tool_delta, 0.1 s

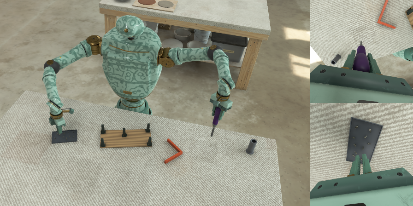R -469 1381 1331, 0 100 0, 60 0 -80, 8. L 421 1151 1280, -3 100 -5, -68 2 74, 35. Base. Camera 1441, 5 65 76, 100 -7 0

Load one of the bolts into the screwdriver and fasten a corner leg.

R501510502499499506501 L484527510500507467490
